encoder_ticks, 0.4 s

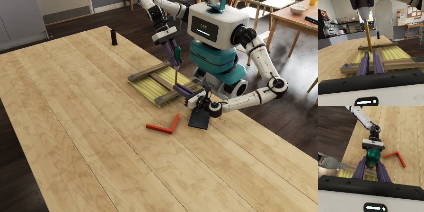R joints 115 17 -97 85 -45 59 146, 440 118 235, -7 62 -78, 99 11 -1, 32. L joints 42 63 -63 95 -14 57 -107, 440 124 86, 7 -100 -3, -100 -7 0, 13. Torso joints 227. Base. Camera 1138 889 839, -46 -61 -65, -80 60 -1
3357,2238,942,3015,1531,2722,3707,32,2525,2760,1330,3124,1885,2697,836,13,227,0,0,2048

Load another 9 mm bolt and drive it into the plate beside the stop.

3315,2195,945,2866,1536,2782,3615,0,2624,2806,1281,3126,1783,2740,1021,13,227,0,0,2048
